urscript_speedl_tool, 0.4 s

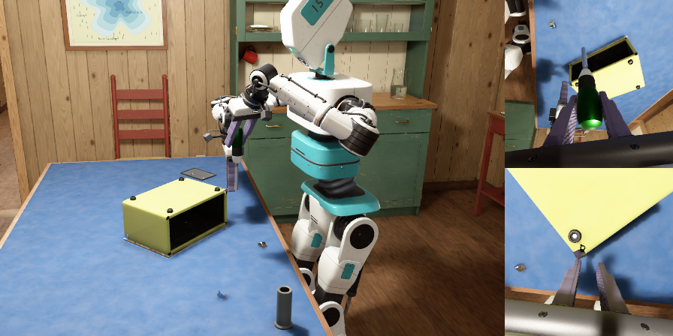R -71 680 1760, 0 100 0, -16 0 99, 28. L -47 437 1517, -31 83 45, -83 -1 -56, 38. Base. Camera 829, 0 33 95, 100 -1 0

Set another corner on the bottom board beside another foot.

speedl(in_tool([0.010, 0.005, 0.001, 0.00, 0.00, 0.00]), a=5) # right
rq_move(199) # right
speedl(in_tool([0.000, 0.000, 0.000, 0.00, 0.00, 0.00]), a=5) # left
rq_move(254) # left
set_base([0.000, 0.000, 0.000])
